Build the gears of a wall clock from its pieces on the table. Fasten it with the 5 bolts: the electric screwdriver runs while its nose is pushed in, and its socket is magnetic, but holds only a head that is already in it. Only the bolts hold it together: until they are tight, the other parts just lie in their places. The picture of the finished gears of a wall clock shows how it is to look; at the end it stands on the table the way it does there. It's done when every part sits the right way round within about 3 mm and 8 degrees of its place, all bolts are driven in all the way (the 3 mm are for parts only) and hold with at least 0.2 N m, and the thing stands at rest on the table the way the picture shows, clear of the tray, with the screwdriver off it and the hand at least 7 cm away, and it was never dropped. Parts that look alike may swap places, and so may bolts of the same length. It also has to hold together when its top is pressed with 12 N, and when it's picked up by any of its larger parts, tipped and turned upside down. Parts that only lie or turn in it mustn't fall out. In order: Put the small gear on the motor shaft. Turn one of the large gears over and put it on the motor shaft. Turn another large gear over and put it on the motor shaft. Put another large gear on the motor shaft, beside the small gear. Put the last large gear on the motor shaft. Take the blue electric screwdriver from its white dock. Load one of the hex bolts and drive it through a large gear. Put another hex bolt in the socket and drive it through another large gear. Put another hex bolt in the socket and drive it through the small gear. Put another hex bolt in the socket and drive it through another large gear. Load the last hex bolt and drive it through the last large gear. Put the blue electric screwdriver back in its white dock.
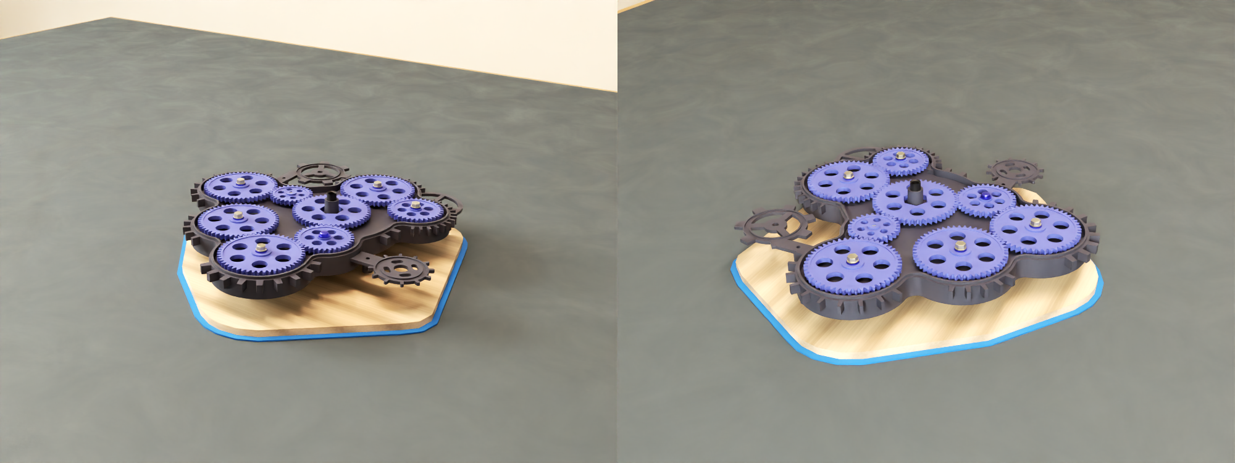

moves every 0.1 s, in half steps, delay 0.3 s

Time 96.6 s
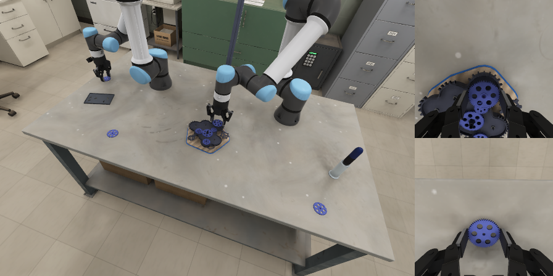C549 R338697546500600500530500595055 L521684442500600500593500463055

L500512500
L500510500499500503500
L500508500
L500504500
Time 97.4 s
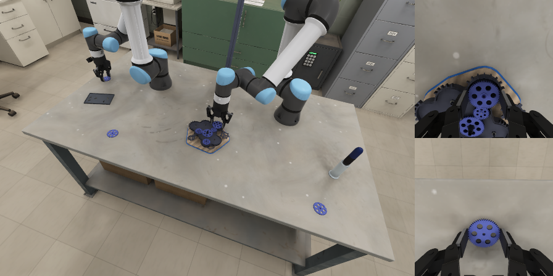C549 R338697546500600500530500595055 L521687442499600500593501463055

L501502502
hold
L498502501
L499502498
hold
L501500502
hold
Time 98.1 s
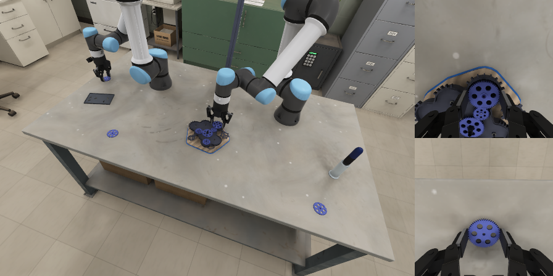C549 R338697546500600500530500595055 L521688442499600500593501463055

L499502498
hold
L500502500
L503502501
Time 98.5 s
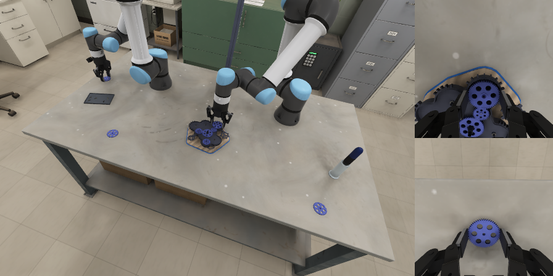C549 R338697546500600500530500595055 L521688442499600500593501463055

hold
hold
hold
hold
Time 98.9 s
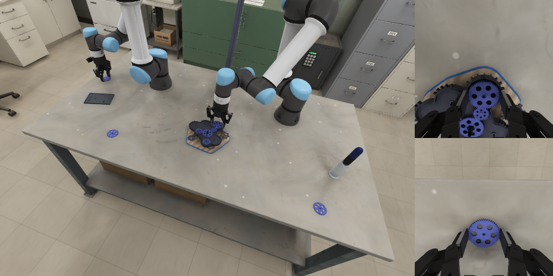C549 R338697546500600500530500595055 L521688442499600500593501463055

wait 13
L500502500502502499514
L500502500502500499506
L500502500500500500500
hold
hold
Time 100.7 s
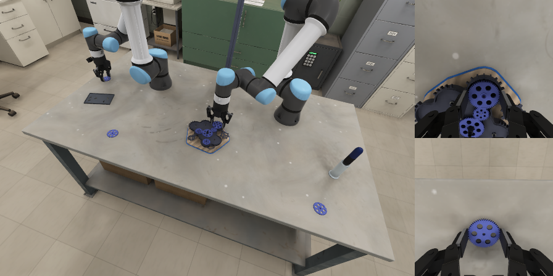C549 R338697546500600500530500595055 L521688442500600500593501463069

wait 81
R500496500 L500494500
R499492498500500500493 L500488500
R504480494497498499500 L496482502498498501500
R512468488496496495500 L493474503495498504505
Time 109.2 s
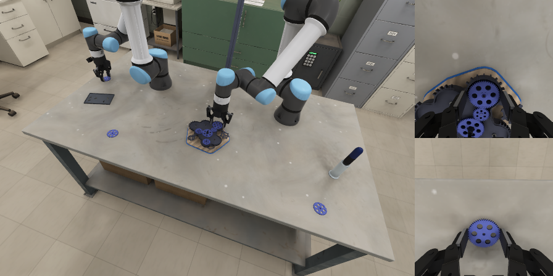C549 R338697546500600500530500595055 L521687442499600500593501462061

R520454476494492492500 L489468505491496508500
R525446461492486486500 L483468507485492511500
R524446446488484481500 L474468511480490515497
R523456433486482478500 L471472513477488518500
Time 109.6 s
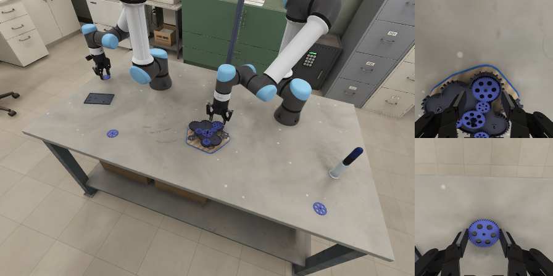C549 R340691544502600498528501596055 L520683442497600497593502464067

R520470426485480476500 L469474514479488522500
R520482420486478473500 L469474514478488525500
R524492414488478472500 L467474514479486527500
R527496412489480474500 L470476515481486526500
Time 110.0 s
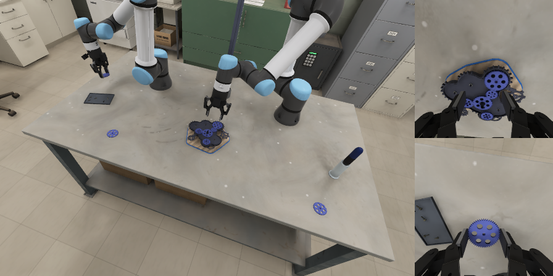C549 R345681532515598492516506598055 L515676445486597482595508471063

R533496414492484475500 L470476515483486527500
R538492416492484477500 L469474514484486529500
R544488416494484476500 L471476513485486531500
R549484416496486476500 L471476513488488532500
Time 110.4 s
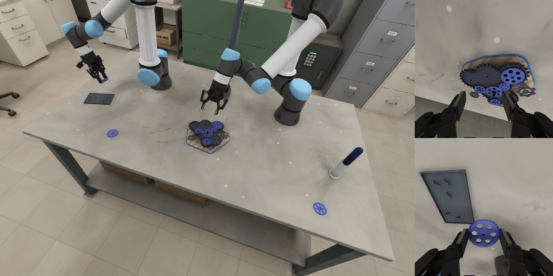C549 R352679511538592489501511599055 L507670448469588464595525479063

R553482420497486477500 L471476513490488533500
R559482424498488479500 L471476513490488533500
R564480426499488478500 L471478515493488534500
R567480429499488478500 L471478515495488533500
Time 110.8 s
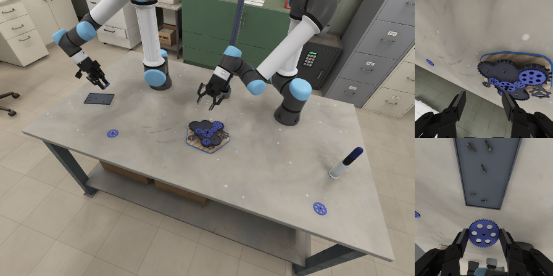C549 R362675493553584492492514599055 L500664451454575452588545486063

R572480434501486478500 L471478513495490535500
R579478440503486477500 L472478512495490535500
R583478445503488477500 L472478512497490534500
R583480451504488479500 L472478512499490533500
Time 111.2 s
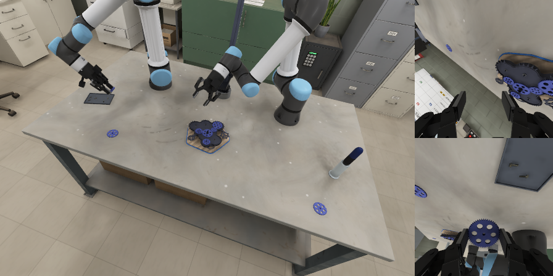C549 R377671478565576499484515598055 L494658455442559444575565491063

R585478455506488478500 L472478512500492535500
R589476459510486478500 L473480514502492534500
R594476466510486478500 L474480511502492534500
R595474472511486476500 L474480511502494534500
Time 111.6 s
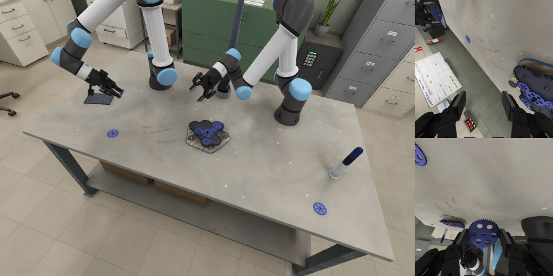C549 R395666466576565509476514596055 L488653458433543439557582495063

R593474479514486477500 L474480511504494533500
R589472485516484478500 L474480511506494534500
R588470488518482477500 L475480513506496534500
R584470492518484477500 L476480510506496534500
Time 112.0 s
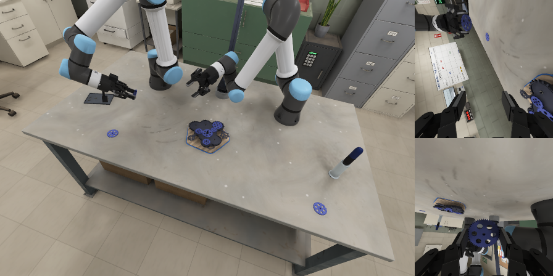C549 R416660460583551524467509594055 L483648460428527436535594501063

R578472488521484478500 L476480510508496534500
R575472481523484482500 L474480511508496534500
R572470471525482483500 L474482505506498530500
R570470461526482484500 L472486497506498524500
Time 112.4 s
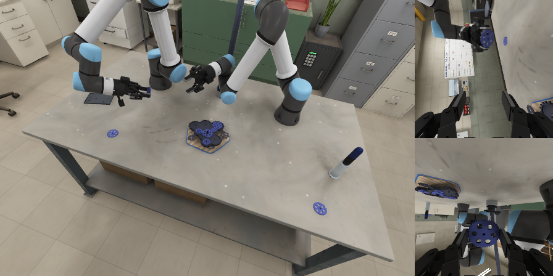C549 R432654458585536539457504590055 L478644463426514435513599507063

R568472451526484484500 L471492489505498515500
R568472445527484486500 L471496484502500510500
R564476452526486489500 L478498485
R562482467522488490500 L486500488
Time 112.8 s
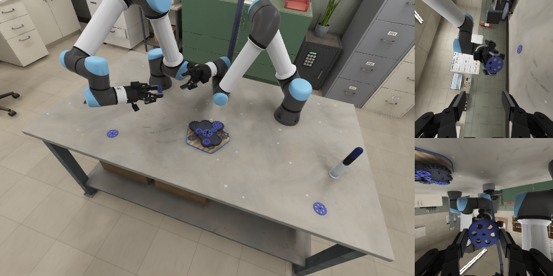C549 R450647450580516557443492582055 L471640463426502433492599513063

R553488486515492494500 L492500492
R542494501509496496500 L497500497
R528498510
R515500509
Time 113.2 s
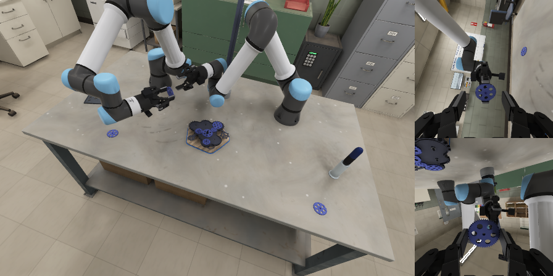C549 R463642443575502566435484574055 L468640460425501434490599513063

R507500506
hold
hold
hold
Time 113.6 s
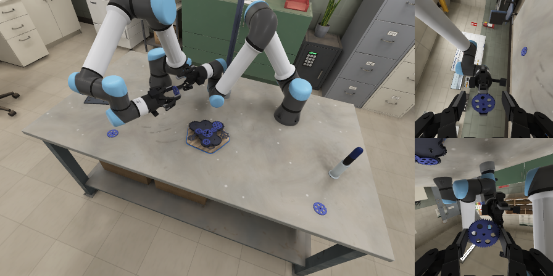C549 R467642444575500567434483574055 L468640460425501434490599513063

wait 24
L499500498
L501500493
L505502487
L508504477
L510506467
L511506460
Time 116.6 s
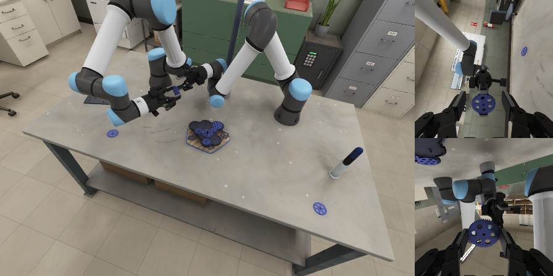C549 R467642444575500567434483574055 L468640460425501434490599513063

L509506461
L504504468
L498502475
L495502483
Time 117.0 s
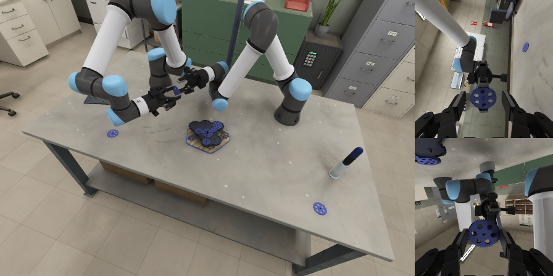C549 R467642444575500567434483574055 L470641452425501434490599513063

L493502490
L493500494
hold
hold
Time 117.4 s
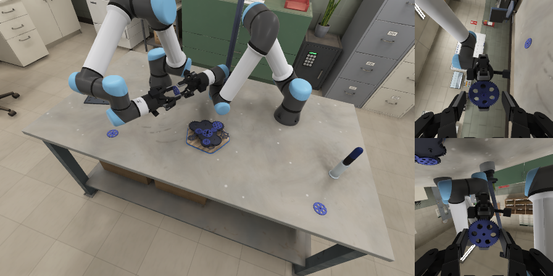C549 R467642444575500567434483574055 L470642447425501434490599513063

L500500500501500502494
hold
hold
hold
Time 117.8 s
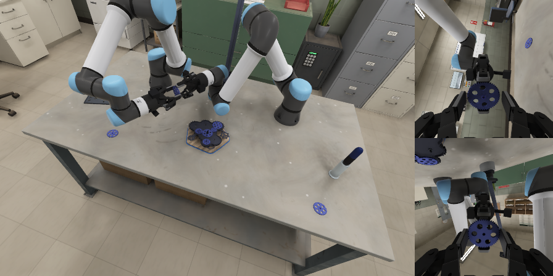C549 R467642444575500567434483574055 L469642446425501434490599513063

L500500500500500500497
hold
hold
hold
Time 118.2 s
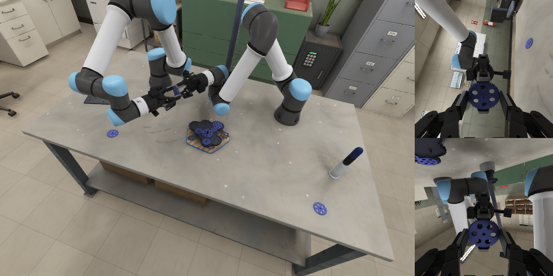C549 R467642444575500567434483574055 L469642446425501434489598513056

L500500500500500500497
hold
hold
hold
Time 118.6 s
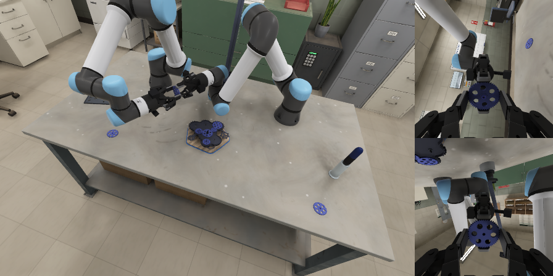C549 R467642444575500567434483574055 L469642446425501434489598513055

R500500500500500500514
R500500500500500500511
hold
hold
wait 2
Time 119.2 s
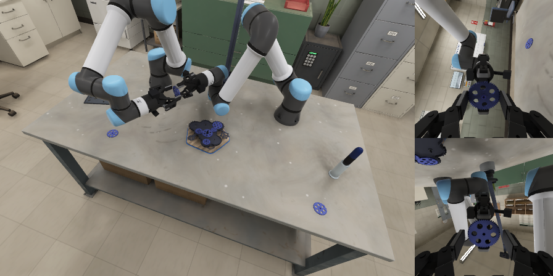C549 R467642444575501567434483574065 L469642446425501434489598513055

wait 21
R498500496 L503500501
R492500492 L506500504
R483500486 L511502506499500498500
R472502475 L520506506500498496500
R458506468496500502494 L529514496506498489493
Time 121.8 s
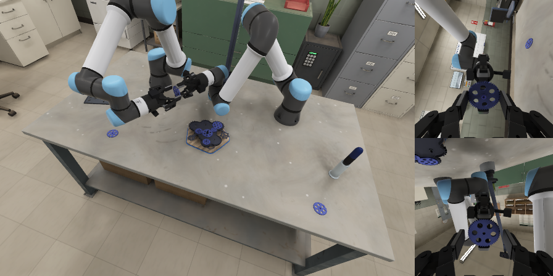C549 R466642444575501567434483574066 L469642446425501434489598513055

R446512467491498504500 L535524480510498483500
R438522468482496508500 L539534464515496474500
R431532471472496510500 L542544445521492467500
R424542476463494516500 L543548433525490463500
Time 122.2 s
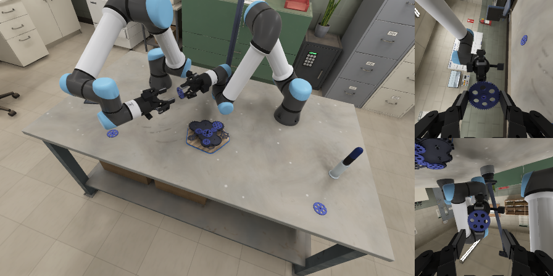C549 R459643438574503567434484574059 L474644446426507433495599516055

R419550479459494520500 L543548429530490463500
R417552479456494524500 L545548428534488463500
R418552481457492525500 L548550429535488465500
R418552481455492528500 L548550429538486466500
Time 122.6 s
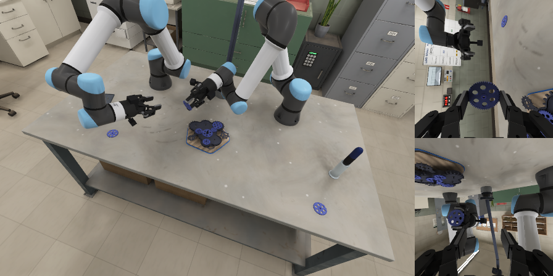C549 R443651432571525566433495574060 L484654434435534432516594531055

R416552482456494530500 L548548429541482469500
R415550480458496534500 L547546432542480471500
R416550477459496535500 L549546433545480472500
R414550478459496537500 L549544431545478474500
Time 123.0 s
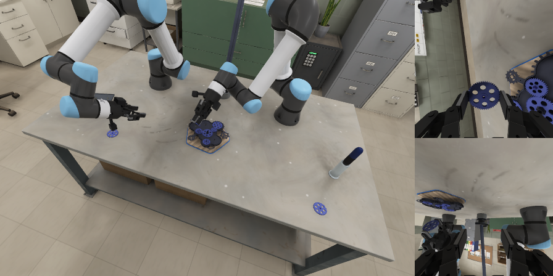C549 R422663427559560554429506570060 L495667416457569442534572560055

R414548478462498538500 L548540429546476476500
R414546478462498538500 L548540429547474477500
R414542478463498540500 L546540434546472480500
R417542479464500542500 L542544440543474484500
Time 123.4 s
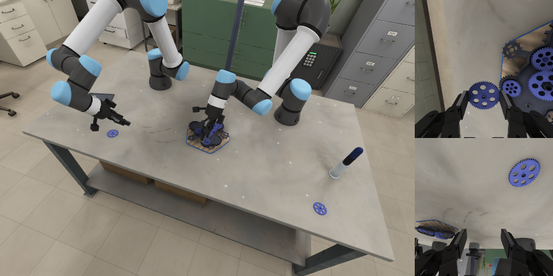C549 R403674422539586534426507567060 L506677400480591464532541585055

R421546480467502540500 L535550450536478487500
R436546482473502533500 L522550466525484492500
R455544487480502524500 L513546479515490494500
R471536493487502516500 L509536490507496497500
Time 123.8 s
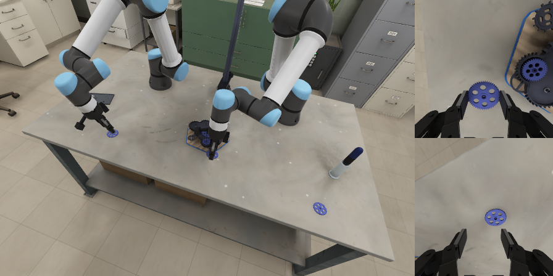C549 R387683418516598513425504566060 L514685388495599490519511598055

R486526497493500509500 L503522497
R496514500496500506500 L500510500500500500500
hold
L500500500
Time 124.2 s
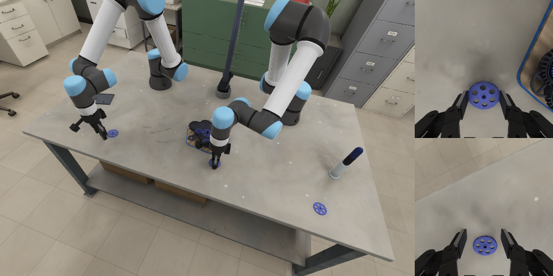C549 R377691415501600501425500567060 L517694384500600500513500599055

R500500500
hold
hold
hold
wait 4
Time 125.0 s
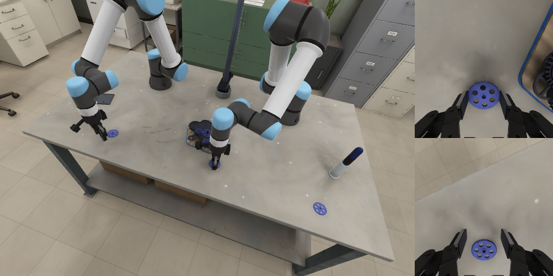C549 R377692415499600500425500567060 L517695384500600500513500599055

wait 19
R501500502
R505500507 L500502500
R512502512 L500504500
R518504521 L500506500
R523504527 L500508500
R529506531500502500500 L500508500
R529508531 L500506500
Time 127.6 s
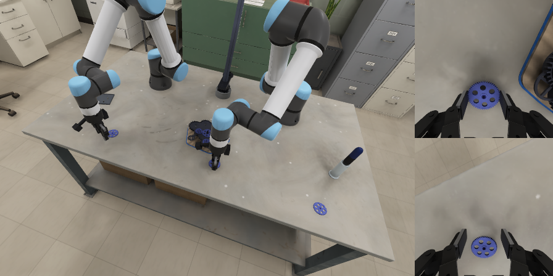C549 R379693417499600500425500567060 L517695384500600500513500599055

R522510525 L500504500
R513512516
R506512508 L500502500
R501510502 L498502501500500500514
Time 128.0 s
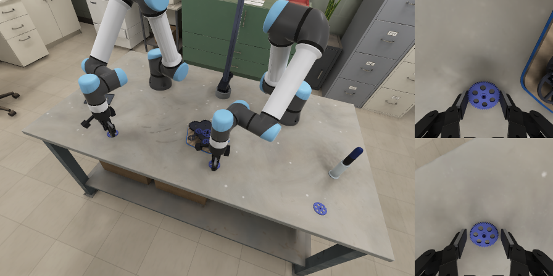C549 R385694424499600500426500567060 L517697384500600500513500599055

R500508500 L498502501500500500505
L500500500
L500496500
R500500500500500500497 L500496500
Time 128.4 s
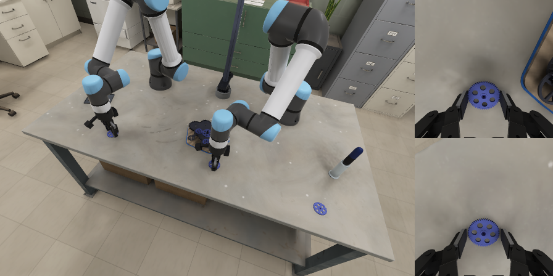C549 R386697425499600500426500567060 L517697384500600500513500599065

hold
R500502500500500500497
hold
hold
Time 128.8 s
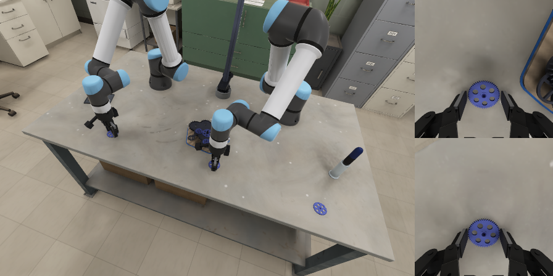C549 R386697425499600500426500567057 L517696384500600500513500599060

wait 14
L500500500500498500500
L500500500500494500500
L500500500500488500500
L500498500500482500500
L500498500500476500500
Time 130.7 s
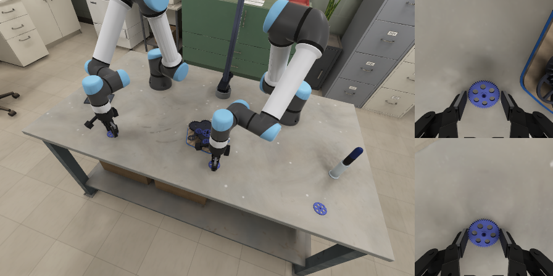C549 R386697425500600500426500567055 L517696384500600500512500599060

L500500500500472500500
L500502500500472500500
L500502500500474500500
L500502500500480500500
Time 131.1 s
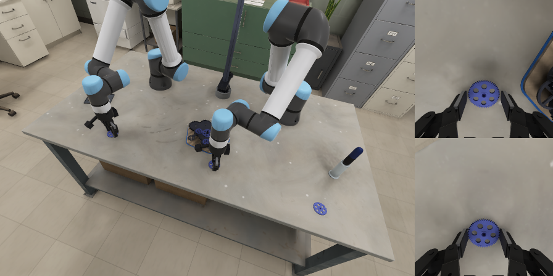C549 R386697425500600500426500567055 L517696384500600500496500600060

L500502500500488500500
L500502500500494500500
hold
hold
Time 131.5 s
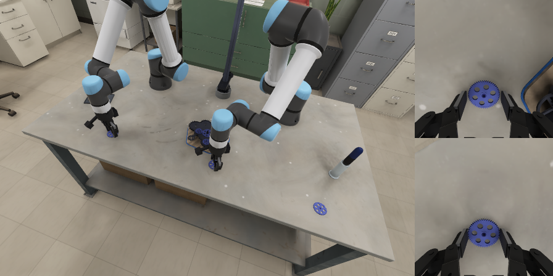C549 R386697425500600500426500567055 L517697384500600500478500598060

L500500500500500500497
hold
L500500500500500500497
hold
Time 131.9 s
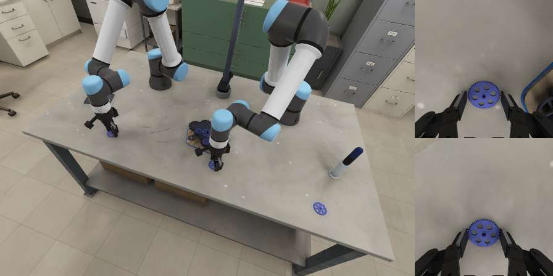C549 R386697425500600500426500567055 L517697384500600500477500597059

hold
hold
L500500500500500500497
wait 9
L500494500
L497486503500498500493
L494472511500494500500
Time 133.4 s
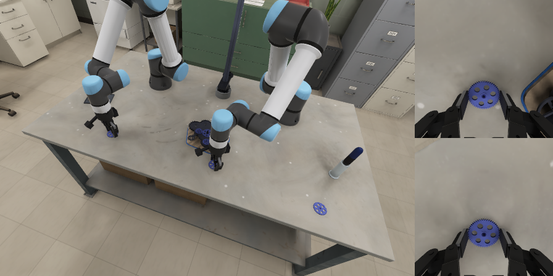C549 R386697425500600500426500567055 L517697384500600500477500597055

L491462524500488500500
L482450538501480502500
L477450553503474501500
L472452562502470499500
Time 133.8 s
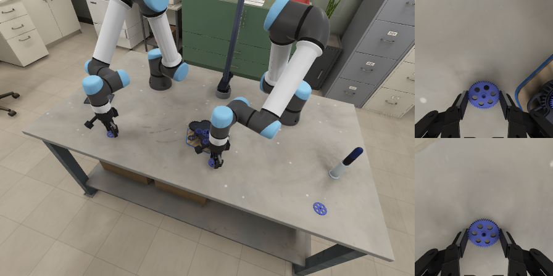C549 R386697425500600500426500567055 L516692386500600500473500596055

L471464565502468499500
L470476567502466499500
L469488570502464499500
L469496570500464500500
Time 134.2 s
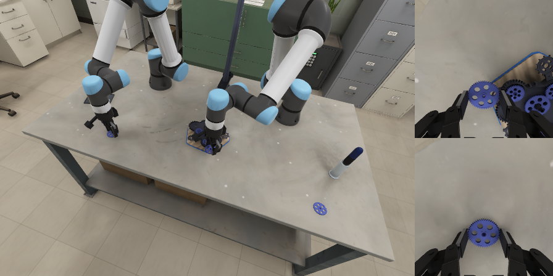C549 R386697425500600500426500567055 L510681400500600500451500587055

L469498570501466502500
L469500570501466502500
L470500567501466502500
L471500569503464501500
